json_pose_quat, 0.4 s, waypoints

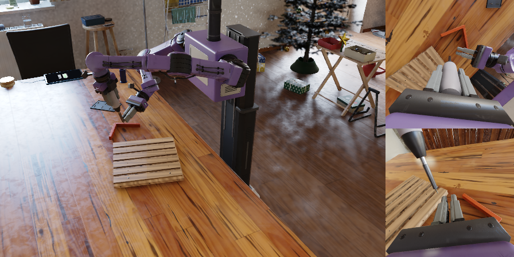R 505 -27 100, 78 43 -45, 45 -89 -6, 10. L 568 41 245, -27 -17 -95, -80 -51 32, 37. Base. Camera 883 1519 987, -37 -77 -52, -90 43 0
{"right": {"position": [0.505, -0.027, 0.100], "rotation": [0.148, -0.833, -0.184, -0.501], "gripper": 0.010}, "left": {"position": [0.568, 0.041, 0.245], "rotation": [0.143, 0.865, -0.474, -0.078], "gripper": 0.037}, "base": [0.000, 0.000, 0.000]}

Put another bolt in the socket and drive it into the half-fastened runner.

{"right": {"position": [0.507, -0.094, 0.090], "rotation": [0.205, -0.901, 0.029, -0.382]}, "left": {"position": [0.521, 0.129, 0.235], "rotation": [0.099, 0.919, -0.379, -0.052], "gripper": 0.027}}
